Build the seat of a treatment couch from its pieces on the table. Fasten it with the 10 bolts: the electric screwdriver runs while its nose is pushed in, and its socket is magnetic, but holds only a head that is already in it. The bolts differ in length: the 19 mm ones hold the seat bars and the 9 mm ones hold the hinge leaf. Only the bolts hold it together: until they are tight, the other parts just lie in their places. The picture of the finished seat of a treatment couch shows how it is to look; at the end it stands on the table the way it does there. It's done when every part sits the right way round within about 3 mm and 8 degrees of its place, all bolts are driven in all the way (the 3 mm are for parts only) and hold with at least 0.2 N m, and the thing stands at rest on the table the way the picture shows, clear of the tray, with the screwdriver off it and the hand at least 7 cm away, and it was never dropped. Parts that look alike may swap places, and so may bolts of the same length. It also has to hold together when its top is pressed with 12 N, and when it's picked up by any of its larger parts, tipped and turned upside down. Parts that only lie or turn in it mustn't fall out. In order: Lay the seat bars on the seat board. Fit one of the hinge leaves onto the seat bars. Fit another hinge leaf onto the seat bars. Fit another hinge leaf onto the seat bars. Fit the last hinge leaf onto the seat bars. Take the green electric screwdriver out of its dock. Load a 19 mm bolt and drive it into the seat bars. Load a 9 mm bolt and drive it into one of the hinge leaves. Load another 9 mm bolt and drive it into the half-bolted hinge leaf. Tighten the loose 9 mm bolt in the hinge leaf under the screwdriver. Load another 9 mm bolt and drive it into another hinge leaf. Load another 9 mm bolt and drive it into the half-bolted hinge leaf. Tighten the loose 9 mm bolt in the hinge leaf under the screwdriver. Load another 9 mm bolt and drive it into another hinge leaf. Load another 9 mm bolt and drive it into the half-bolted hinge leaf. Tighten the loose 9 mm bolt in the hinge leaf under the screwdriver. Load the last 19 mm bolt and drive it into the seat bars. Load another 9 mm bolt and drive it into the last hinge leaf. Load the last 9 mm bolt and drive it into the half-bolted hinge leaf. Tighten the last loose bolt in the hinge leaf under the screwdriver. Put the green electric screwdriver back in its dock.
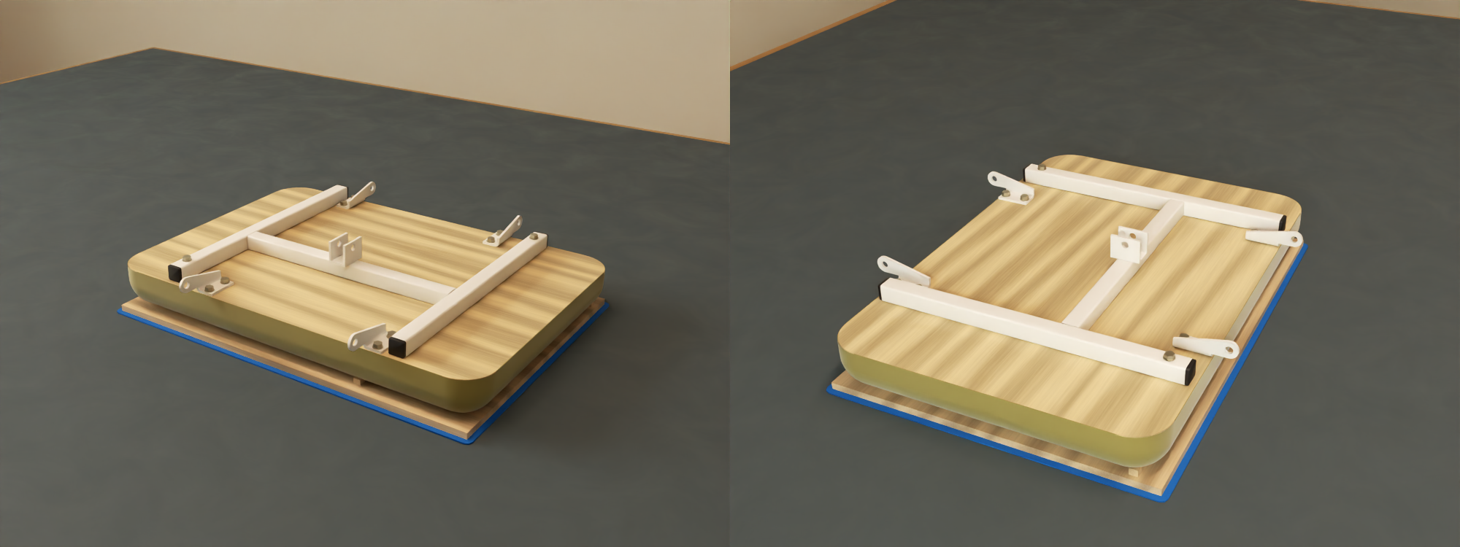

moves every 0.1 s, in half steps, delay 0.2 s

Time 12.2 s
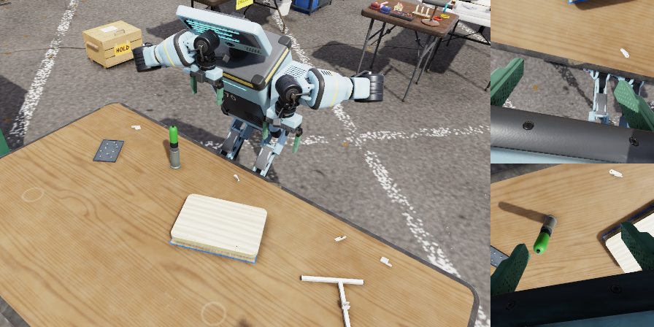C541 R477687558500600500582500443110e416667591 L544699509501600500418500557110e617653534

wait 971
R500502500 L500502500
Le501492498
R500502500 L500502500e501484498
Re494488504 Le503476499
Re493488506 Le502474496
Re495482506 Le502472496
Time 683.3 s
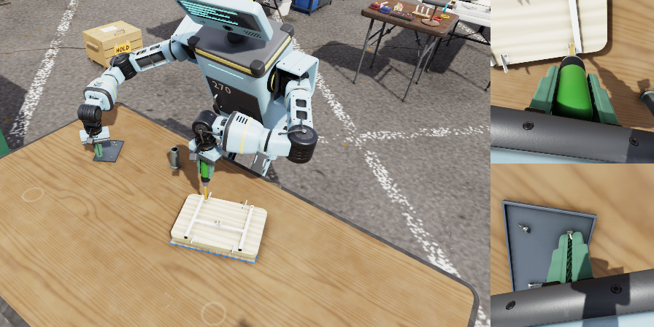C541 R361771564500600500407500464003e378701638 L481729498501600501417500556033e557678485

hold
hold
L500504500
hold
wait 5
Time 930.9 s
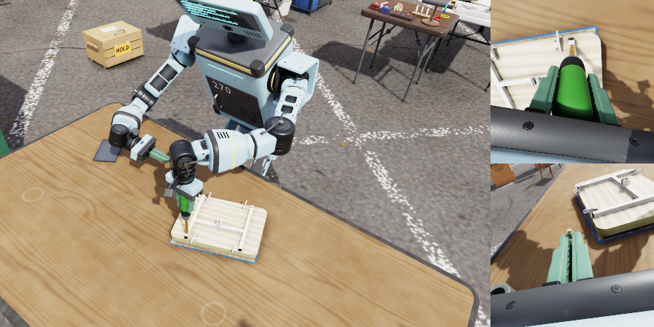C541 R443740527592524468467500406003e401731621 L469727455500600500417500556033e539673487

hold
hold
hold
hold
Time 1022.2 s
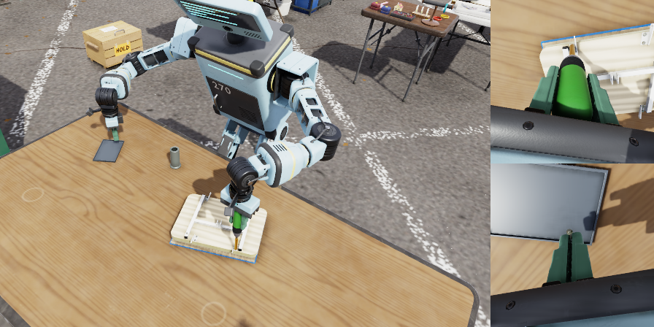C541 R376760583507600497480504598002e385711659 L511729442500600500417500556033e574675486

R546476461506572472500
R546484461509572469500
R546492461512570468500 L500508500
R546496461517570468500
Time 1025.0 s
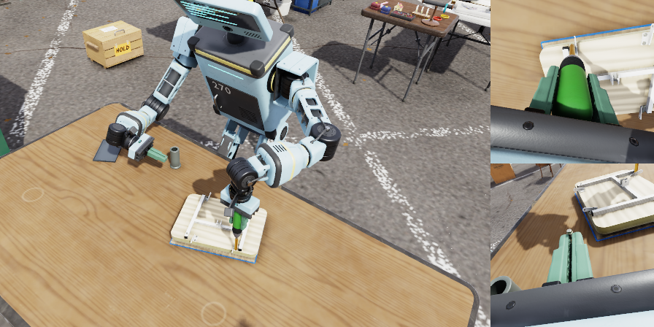C541 R441740527592524468467499405002e414740617 L511729442500600500417500556033e574675486

R500500500
hold
hold
hold
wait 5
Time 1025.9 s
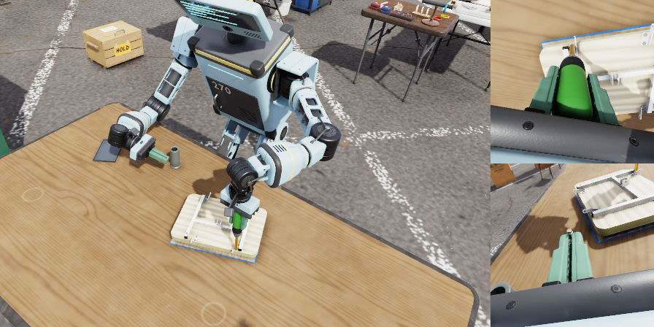C541 R442740527592523468467500406002e415740617 L511729442500600500417500556033e574675486

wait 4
L500498500
L500492500
L492480507
L483468519
L468464536e490482498
L455468552
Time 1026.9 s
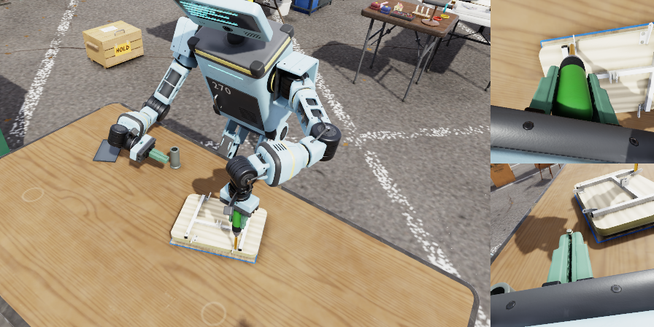C541 R442740527592523468467500406002e415740617 L509726444500600500417500556033e574674486

L444470562
L440472572
L434474578e464488497
L434476580
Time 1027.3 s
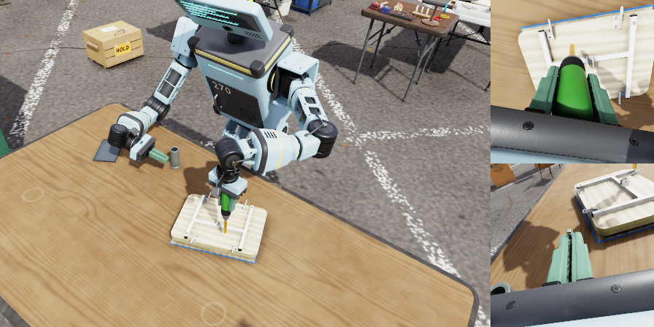C541 R442740527592523468467500406002e415740617 L500720455501600500417500556033e571672485

L434476578
L438474575
R500500500 L436472574e445482500
L436474574
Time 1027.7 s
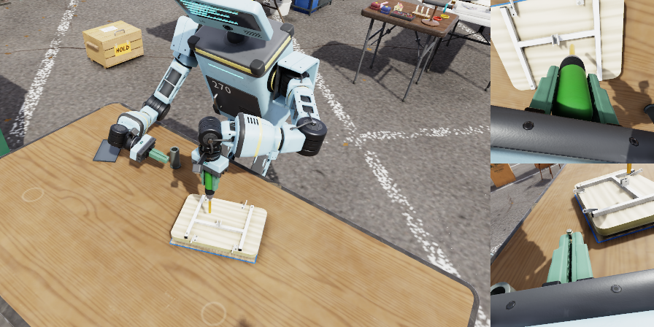C541 R442740527592523468467500406002e415740617 L483714474501600500417500556033e559670484

L435476576
L435472583
L436474585
L436472583e427478520
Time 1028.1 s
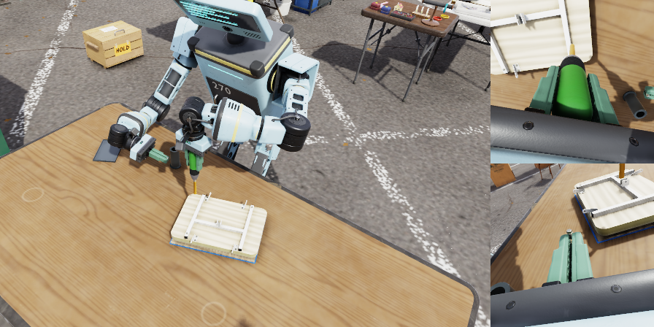C541 R442740527592523468467500406002e415740617 L469709491501600500417501556033e544667485

L437472582
L438474580
L440478576
L439476573
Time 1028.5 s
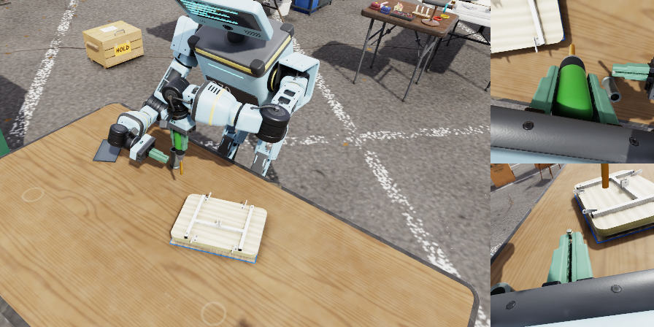C541 R442740527592523468467500406002e415739617 L455703509501600500417501556033e528663491

L446484561
L459494547e457488527
L476500529
L490504513
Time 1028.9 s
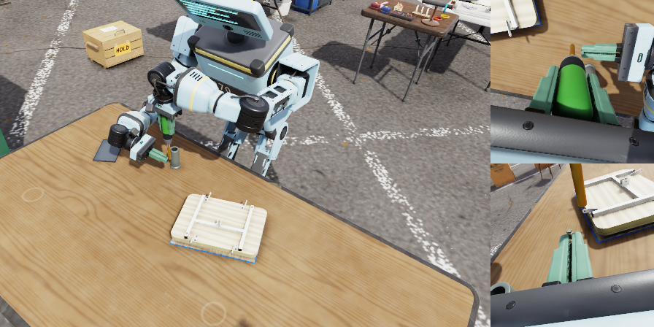C541 R442740527592523468467500406002e415740617 L443700523501600500417501556033e514660498

L497504503
L500502500
hold
hold
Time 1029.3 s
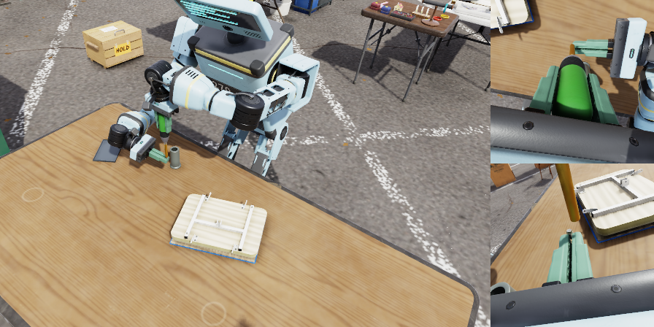C541 R442740527592523468467500406002e415740617 L442701524500600500417500556033e513660499

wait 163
L501500503
L501502507
L501506512
L501508513
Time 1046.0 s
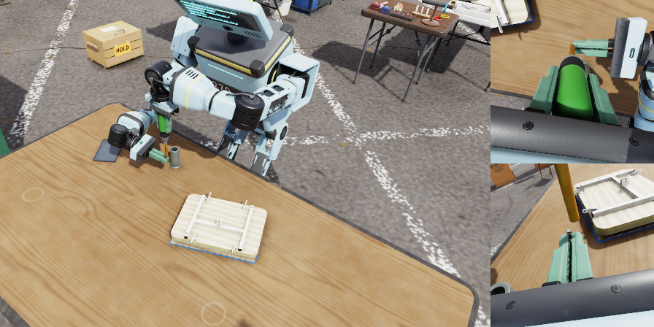C541 R442740527592523468467500406002e415740617 L442702525500600500417500556033e513660499

L500508509
L499506502
L500504500
L500504500
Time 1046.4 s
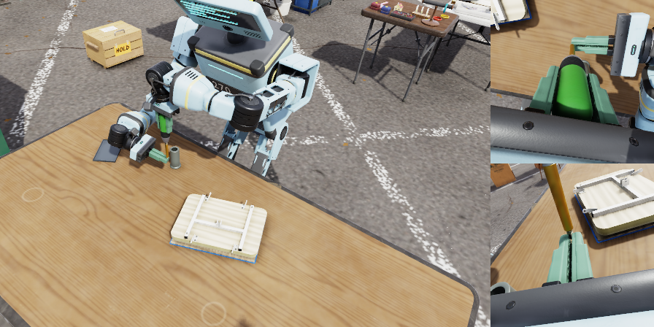C541 R442740527592523468467500406002e415740617 L442704527500600500418500557033e512661499

R500498500499500497500 L502506501
R500498500498500495500 L500506500
R500496500495500491508 L500506500
R502496501495500487500
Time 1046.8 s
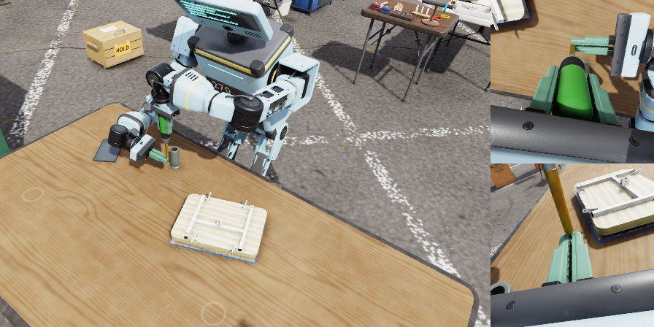C541 R442740527592523468467500406003e415740617 L442705527500600500417500556033e513662499

R503496499493500482500 L499504502
R503496499492500479500
R503496499495500482500 L499506502
R502496501497500488500 L500508500
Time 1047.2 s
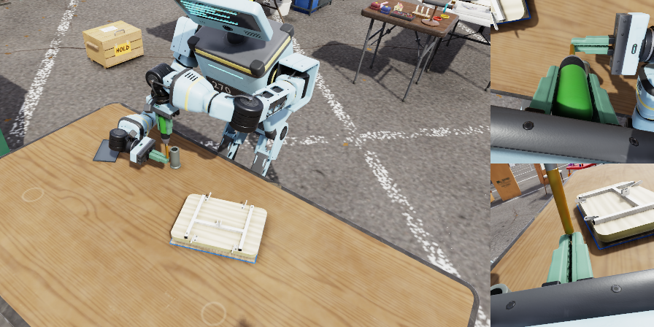C541 R442740527594512467467500406003e417741617 L442705527501600500417501556033e512662499

R502498501497500492500 L502510501
L502510501
L500510500
L500508500
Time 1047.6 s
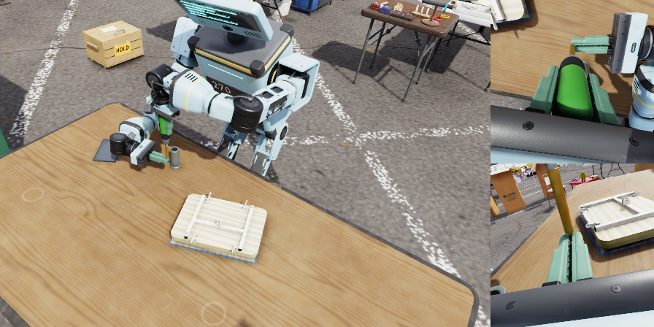C541 R442740527594504466466500406002e420742617 L442706527501600500417500556033e512663499

hold
hold
L503504499
L503500499
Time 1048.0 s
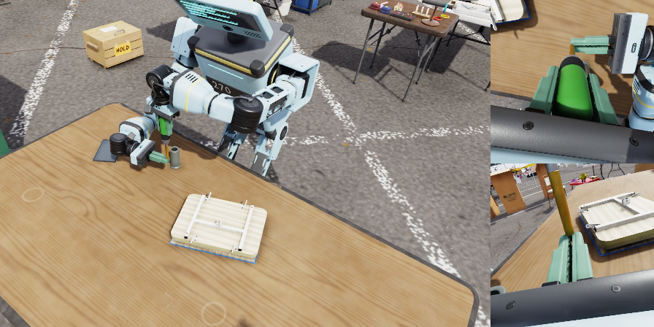C541 R442740527594503466466500406003e420742617 L442706527500600500417500556033e512663499

L501498498
L500498500
L500498500
hold
